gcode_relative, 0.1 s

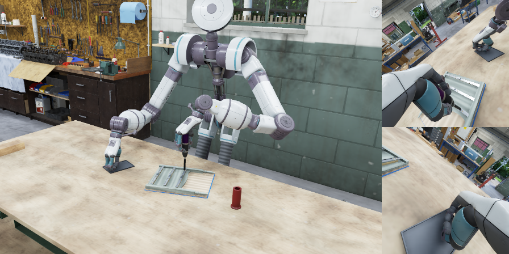R 741 -193 762, 0 0 -100, 96 29 0, 0, tips 24 49 133, 27 69 135, 9 55 93. L 574 156 924, -4 0 -100, -98 21 4, 22, tips 20 -31 153, 35 -72 154, 8 -75 154. Base. Camera 1921 1086 1608, -79 -52 -33, -56 83 3

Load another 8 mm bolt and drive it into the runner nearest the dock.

T1 M100 (index) 0.3 1.1 -0.8
T2 G91 G1 X0.0 Y0.0 Z0.0 A0.0 B0.0 C0.0 S7.4
